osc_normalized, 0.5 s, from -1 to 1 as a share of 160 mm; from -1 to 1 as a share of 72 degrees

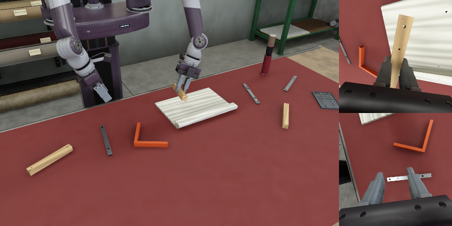R 459 -139 953, 1 42 -91, 100 -9 -3, 48. L 456 192 876, 6 -41 -91, 34 87 -37, 20. Base. Camera 1404 -386 1543, -71 40 -58, 48 88 1

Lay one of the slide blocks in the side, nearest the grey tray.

[-0.094, -0.305, -0.153, -0.130, -0.144, 0.580, -0.02, -0.014, 0.559, -0.131, 0.150, 0.070, 0.125, 1.00, 0.000, 0.000, 0.000]
